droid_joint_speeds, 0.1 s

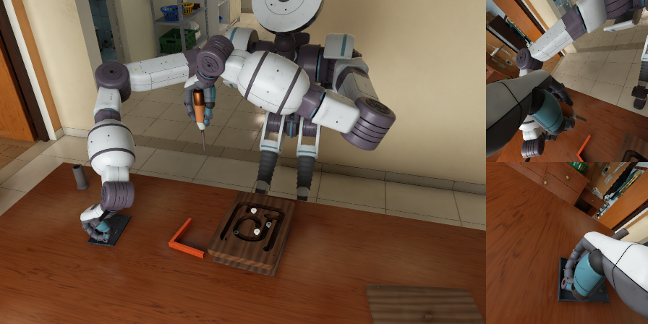R joints 121 52 -118 85 -112 91 -39, 748 -506 6, 0 0 -100, -22 -98 0, 0, tips 25 50 132, 28 67 134, 9 55 83. L joints 121 15 -68 103 -67 81 146, 520 -192 398, 7 -1 -100, 57 82 4, 24, tips 21 -32 153, 34 -77 154, 9 -78 154. Torso joints 396. Base. Camera 1540 242 971, -79 -23 -56, -27 96 -2

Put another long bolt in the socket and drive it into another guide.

[0.03, 0.02, 0.02, 0.02, 0.01, 0.04, -0.03, 1.00, 0.000, 0.000, 0.000, 0.000, 0.000, 0.000, 0.000, 0.000, 0.000, 0.00, -0.01, 0.00, -0.01, 0.00, 0.00, -0.01, 0.92, 0.000, 0.000, 0.000, 0.000, 0.000, 0.000, 0.000, 0.000, 0.000, 0.000, 0.000, 0.000, 0.00]
